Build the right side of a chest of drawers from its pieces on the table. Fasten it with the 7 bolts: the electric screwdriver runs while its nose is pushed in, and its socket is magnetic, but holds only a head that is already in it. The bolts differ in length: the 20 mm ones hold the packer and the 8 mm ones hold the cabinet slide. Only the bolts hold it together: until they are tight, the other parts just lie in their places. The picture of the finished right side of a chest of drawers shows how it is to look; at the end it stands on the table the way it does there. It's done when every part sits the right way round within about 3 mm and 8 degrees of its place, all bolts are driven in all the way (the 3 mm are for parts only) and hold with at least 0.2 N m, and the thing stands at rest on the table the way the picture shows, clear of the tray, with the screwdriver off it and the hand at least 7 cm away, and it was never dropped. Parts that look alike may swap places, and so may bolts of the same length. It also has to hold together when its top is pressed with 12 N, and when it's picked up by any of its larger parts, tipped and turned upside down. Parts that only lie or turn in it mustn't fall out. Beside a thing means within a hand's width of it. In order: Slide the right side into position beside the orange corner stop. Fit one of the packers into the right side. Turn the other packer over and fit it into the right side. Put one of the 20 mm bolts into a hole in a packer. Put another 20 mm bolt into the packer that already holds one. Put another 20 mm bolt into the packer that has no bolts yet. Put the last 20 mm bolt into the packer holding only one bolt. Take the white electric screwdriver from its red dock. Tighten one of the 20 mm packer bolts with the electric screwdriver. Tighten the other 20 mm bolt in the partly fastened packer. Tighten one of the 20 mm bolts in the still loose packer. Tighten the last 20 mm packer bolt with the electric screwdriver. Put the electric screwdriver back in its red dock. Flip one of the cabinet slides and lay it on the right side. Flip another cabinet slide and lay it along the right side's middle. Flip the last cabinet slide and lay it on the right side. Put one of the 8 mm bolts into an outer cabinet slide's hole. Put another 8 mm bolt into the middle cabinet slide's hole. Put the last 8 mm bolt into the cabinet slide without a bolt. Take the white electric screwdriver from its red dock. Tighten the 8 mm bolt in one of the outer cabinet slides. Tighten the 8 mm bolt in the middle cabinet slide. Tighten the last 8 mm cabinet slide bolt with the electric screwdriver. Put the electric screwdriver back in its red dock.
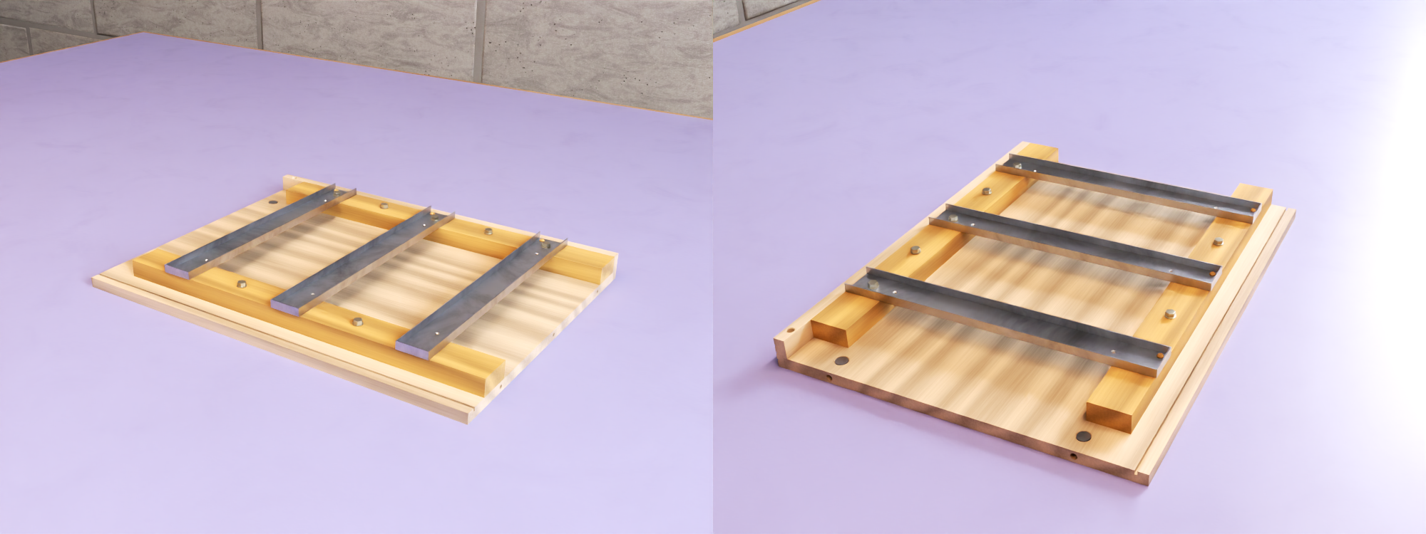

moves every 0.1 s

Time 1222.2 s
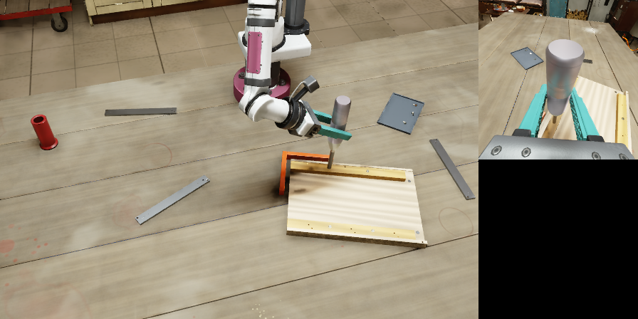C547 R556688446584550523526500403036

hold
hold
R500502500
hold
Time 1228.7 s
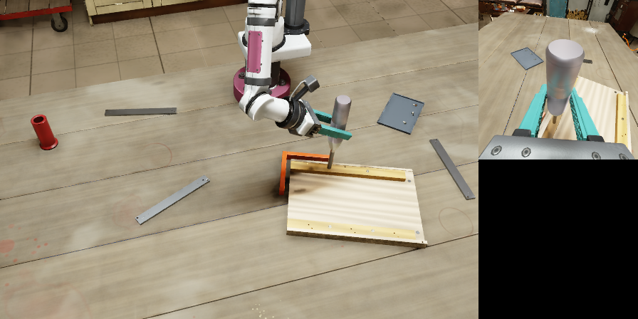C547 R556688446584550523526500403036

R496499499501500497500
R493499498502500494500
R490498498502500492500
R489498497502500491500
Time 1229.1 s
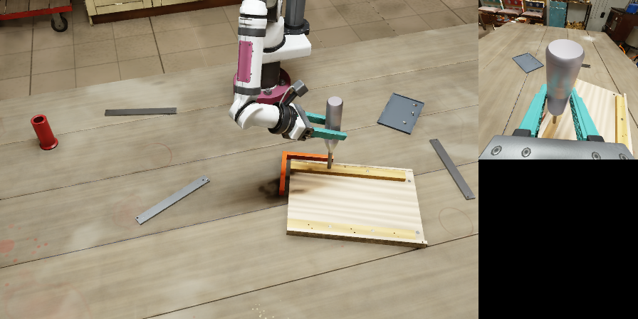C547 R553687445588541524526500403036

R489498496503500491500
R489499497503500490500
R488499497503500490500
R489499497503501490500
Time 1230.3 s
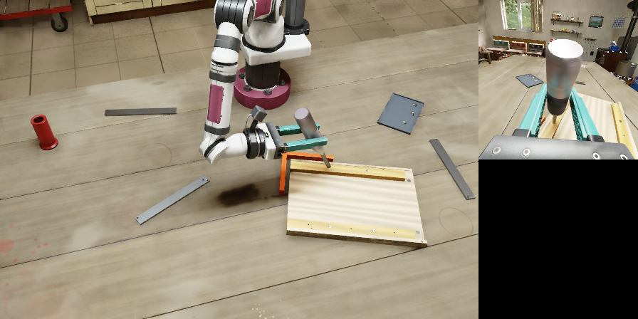C547 R542688442596508526526501404036

R499497500500500499500
R500497500
hold
R500498500
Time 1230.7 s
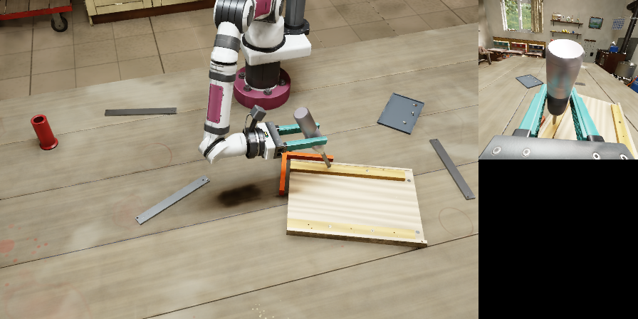C547 R542687442596508526526500404036

hold
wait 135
R500498500
R500497500
R500495500
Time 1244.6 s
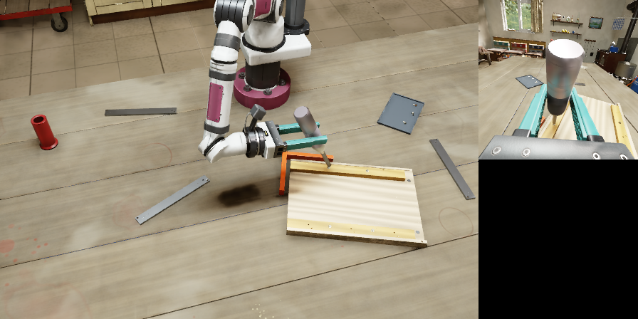C547 R542686442596508526526500404036

R500492500
R499490501
R496489501500502500500
R490489501500505500500
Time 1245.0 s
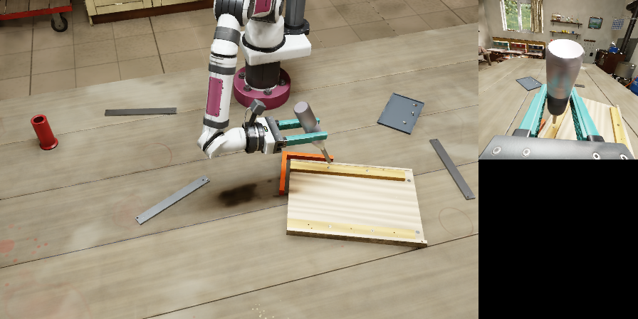C547 R541683442596508525525500403036

R484491501500508501500
R475492502500512502500
R466492503500517503500
R456490502500521504500
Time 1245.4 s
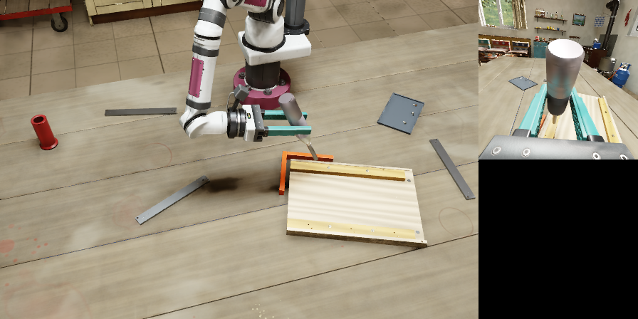C547 R531679443599511507507501400036

R449489500500525505500
R445490498501527506500
R444491497502528506500
R444492496502528506500
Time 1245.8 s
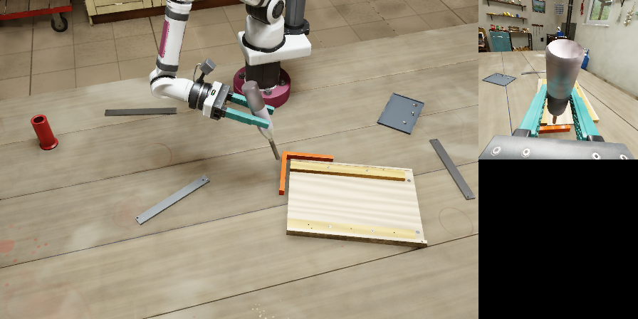C547 R509675442594519470469501405036

R443492496503528505500
R441492497503528505500
R440491497503527505500
R440491497503527504500
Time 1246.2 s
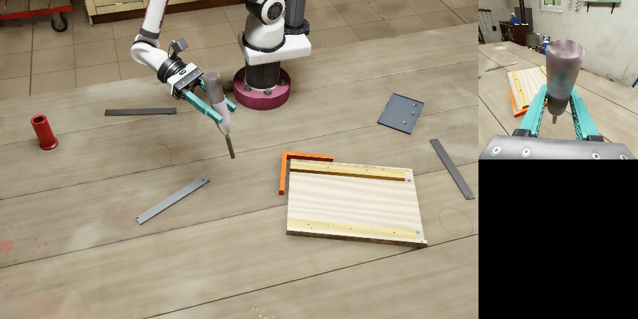C547 R484672441573527437435500424036

R441492497504526503500
R441494497504524503500
R439495497504523503500
R438495499504522503500
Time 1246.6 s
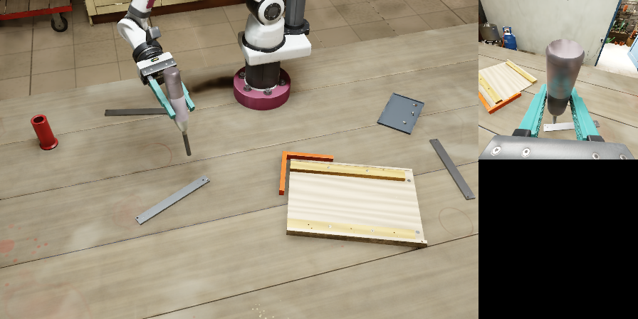C547 R460670440547533418413501451036

R438495502504522502500
R439495504504521502500
R439495506503520502500
R440495508503519502500
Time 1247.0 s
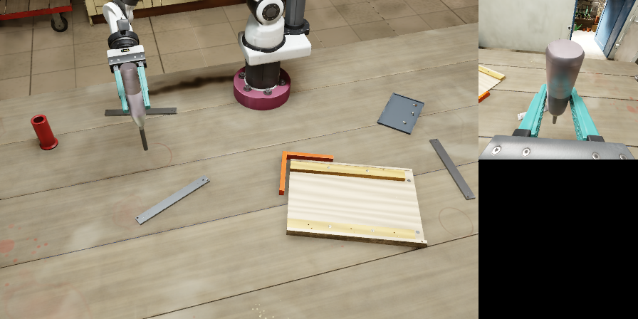C547 R435668442521539410403501477036

R440494510503518501500
R441495512504518501500
R442496514503517501500
R442496516503517501500
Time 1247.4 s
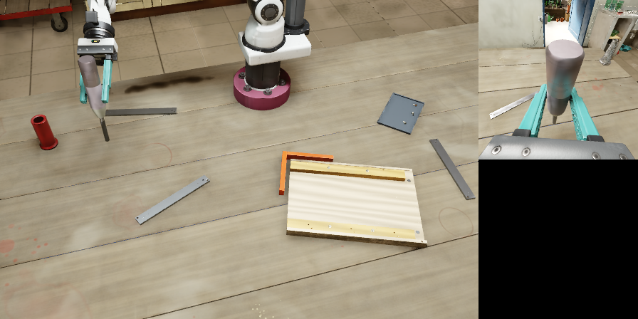C547 R411667447499543410400501501036

R442496518503516500500
R442496520503516500500
R442496523503515500500
R443497524502515501500
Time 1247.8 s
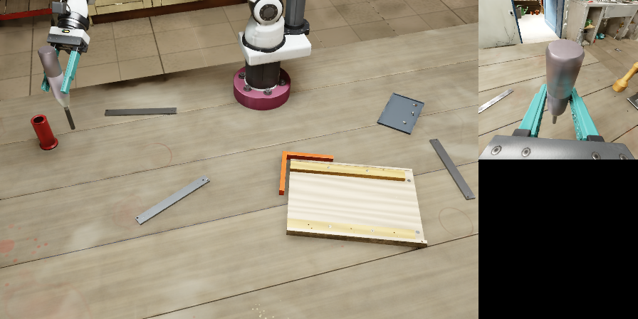C547 R387666455481547414402501522036

R445498524502514501500
R452499521502513500500
R460499518502511500500
R471499513501508501500
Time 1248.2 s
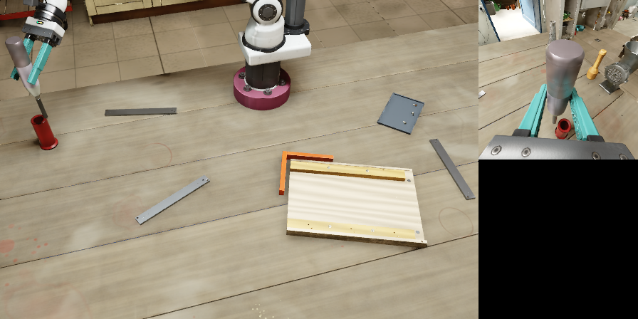C547 R369666463469550419407501537036

R482500508
R491500504500502501500
hold
hold
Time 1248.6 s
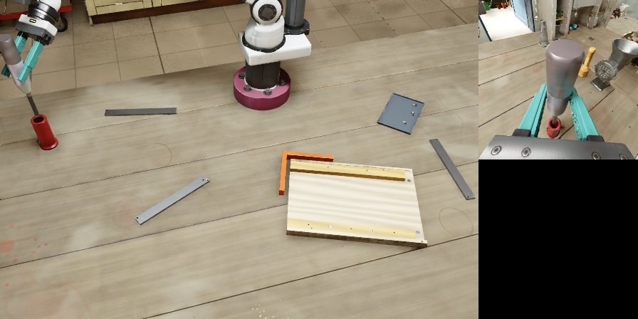C547 R363666466464550421409500542036

hold
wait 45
R500500500
R500502501
R499505501
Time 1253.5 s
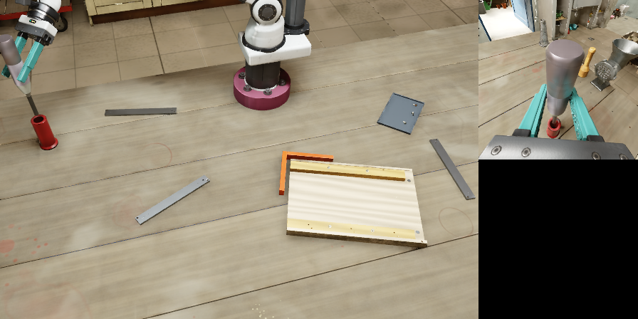C547 R363666466464550421409500542036

R499512501
R499519500
R500524500
R500527501
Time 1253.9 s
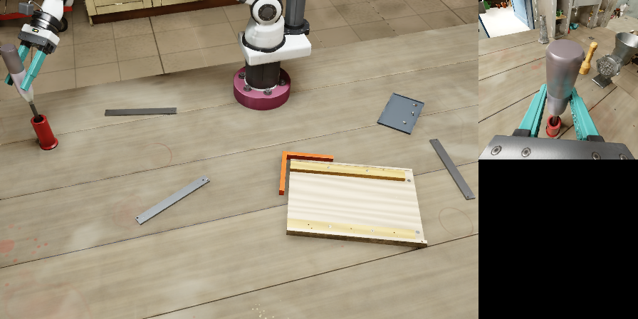C547 R362673466464550421409500542036

R500529501
R500529501
R500526500
R500522500
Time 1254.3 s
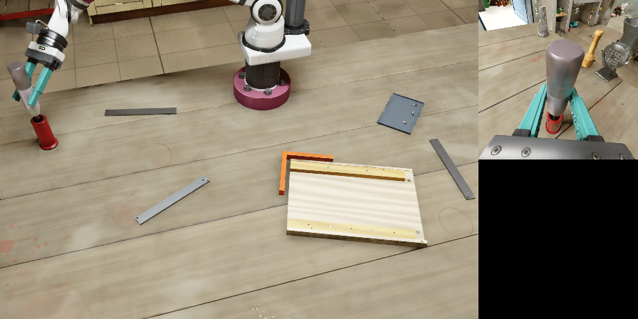C547 R362685466464550421409500542036

R500516500
R500511501
R500507501
R500503500
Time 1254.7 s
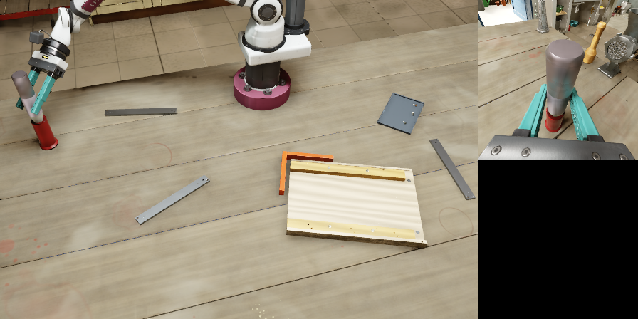C547 R362691466464550421409500542036

R500501500
R500501500500500500524
hold
hold
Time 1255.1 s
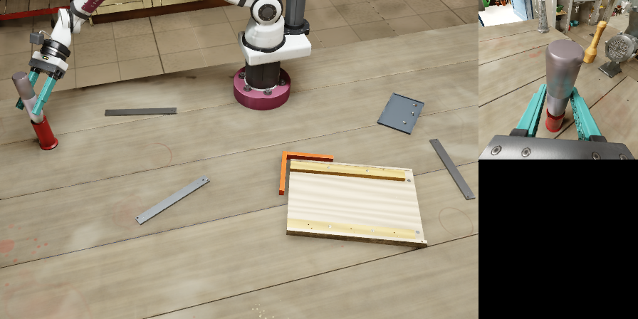C547 R362691466464550421409501542047

hold
hold
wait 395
R500500501
R502498503
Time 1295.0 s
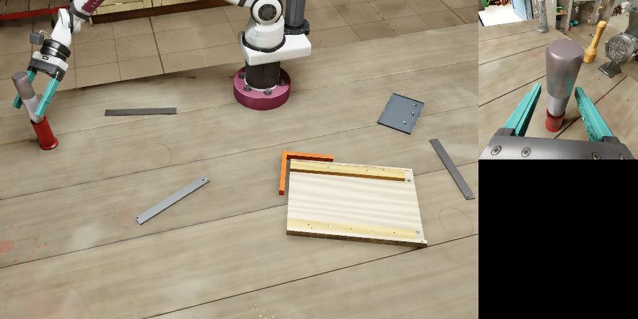C547 R362692466464550421409500542060

R504495507
R506491512
R508488517
R511487521501499500500
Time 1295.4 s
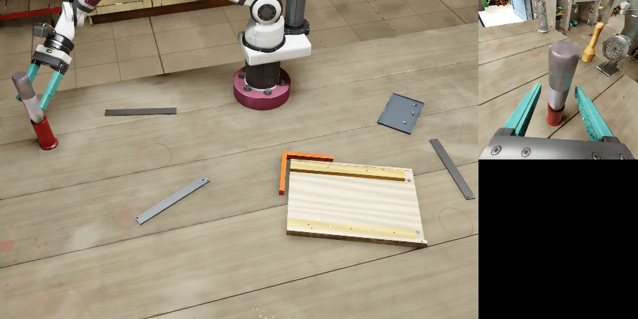C547 R364688471464550421409500542060

R513488523503495499500
R516493521505489498500
R518500518508482497475
R521507515513474497500
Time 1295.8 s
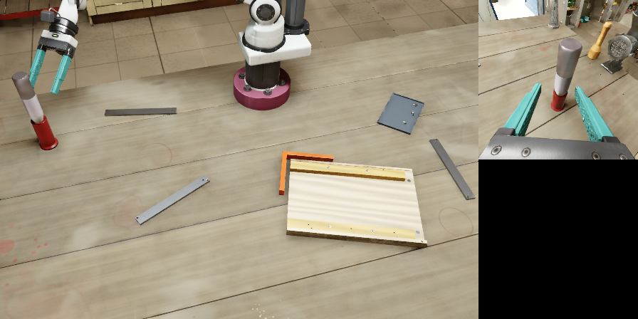C547 R371685479476556421404499529060

R522513514516469498500
R523518514518466499500
R523519515518465501500
R522520516518464503500
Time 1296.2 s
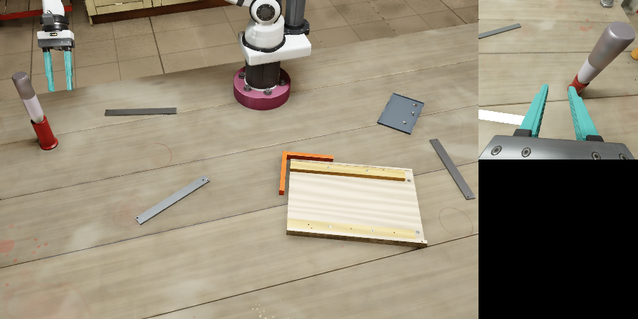C547 R380691485510574433401498483035

R521520516518464505500
R519520515517465507500
R518520515516465509500
R517520515515464512500
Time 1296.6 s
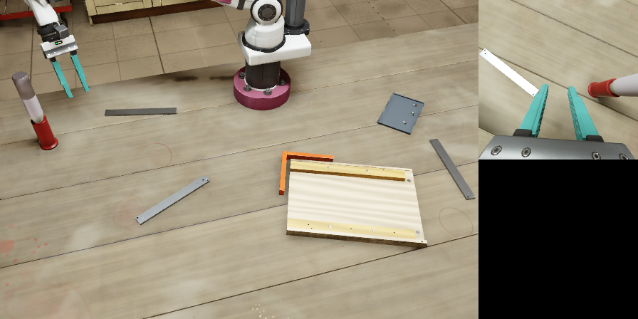C547 R388700491528589463422498438035

R516520515513463513500
R515520514511464515500
R514520514510465516500
R513519512507466516500
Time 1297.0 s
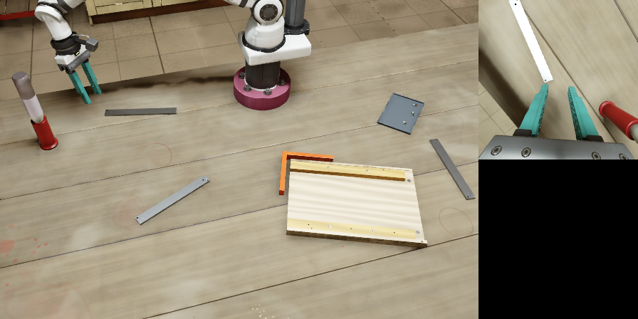C547 R394708497519598490463498407035

R512519510505468515500
R509519508503474512500
R506517505502481509500
R503513502501489506500
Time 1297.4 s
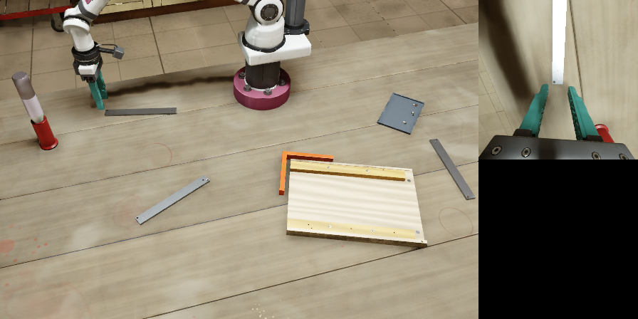C547 R398716501503600499500499400035

R502508501
R501504501
hold
hold
hold
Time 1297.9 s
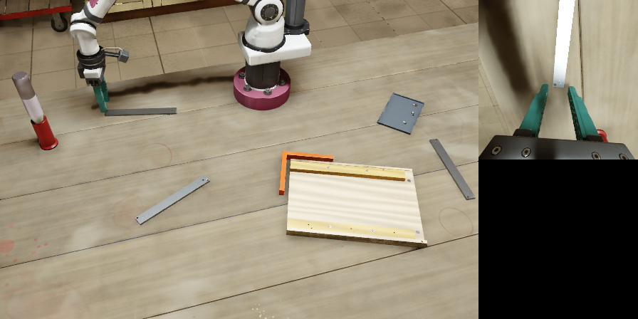C547 R399718501501600500504500400035

hold
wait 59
R500502500
R500505499
R501508499
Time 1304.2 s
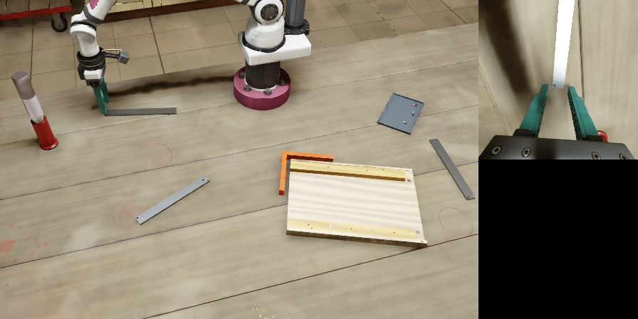C547 R399720501501600500504500400035

R501511500
R500512500
R500511500
R500508500
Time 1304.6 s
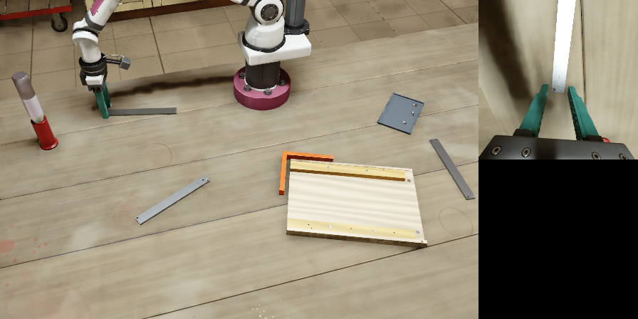C547 R399724501501600500504500400035

R500506500
hold
hold
R500500500500500500496
hold
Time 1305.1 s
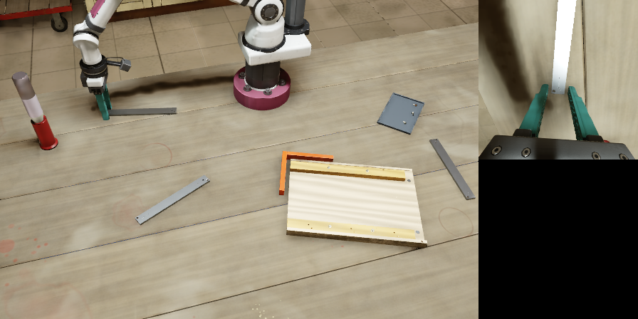C547 R399725501501600500504500400035

hold
R500500500500500500496
hold
R500500500500500500496
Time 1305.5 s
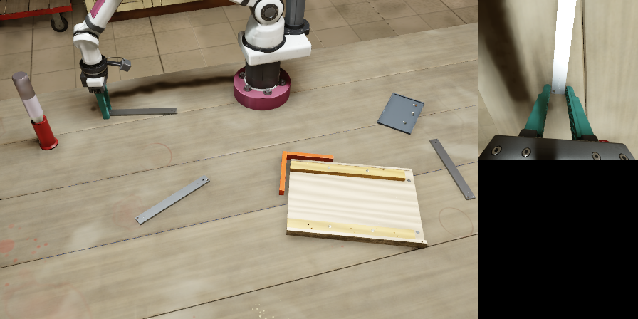C547 R399725501501600500504500400023

hold
R500500500500500500496
hold
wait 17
R499498500
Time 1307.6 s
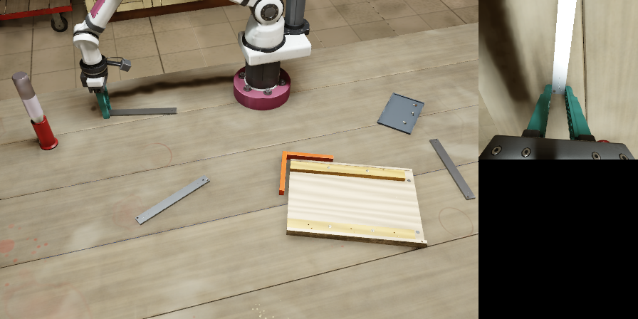C547 R399725501501600500504500400023

R499493500500500502500
R500485499500500505500
R502477498500501508500
R504466496500502513500
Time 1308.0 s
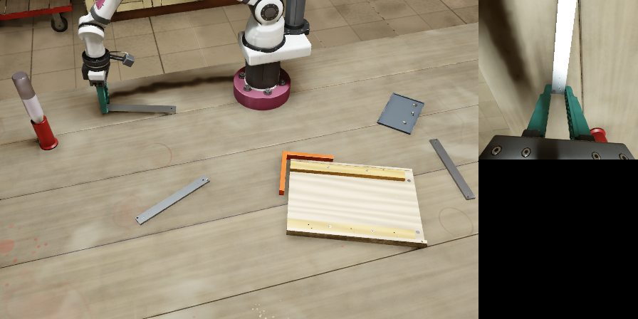C547 R399718500491600500503500400023

R505459494500503518500
R506455490501504521500
R508456487501505521500
R511459486501506521500
